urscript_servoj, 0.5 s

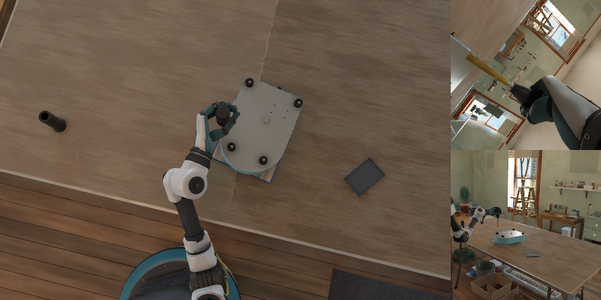R joints 24 6 96 -53 -47 -40, 585 -411 289, 26 -97 -2, 97 26 -2, 0, tips 14 38 123, 19 53 124, 4 47 121, -12 49 120, -29 59 108. Torso joints 319. Base. Camera 312 -306 1259, 18 -6 -98, -29 -96 0
servoj([0.4267, 0.1020, 1.6718, -0.9271, -0.8130, -0.7042])
rq_move(255)
set_thumb([0.014, 0.038, 0.123])
set_index([0.019, 0.053, 0.124])
set_middle([0.004, 0.047, 0.121])
set_ring([-0.012, 0.049, 0.120])
set_little([-0.029, 0.059, 0.108])
set_torso([0.319])
set_base([0.000, 0.000, 0.0000])

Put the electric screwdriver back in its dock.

servoj([0.4324, 0.0915, 1.6705, -0.9316, -0.8146, -0.7125])
set_thumb([0.013, 0.057, 0.115])
set_index([0.020, 0.040, 0.119])
set_middle([0.004, 0.048, 0.121])
set_ring([-0.012, 0.048, 0.119])
set_little([-0.028, 0.058, 0.108])
set_base([0.014, 0.015, 0.0539])
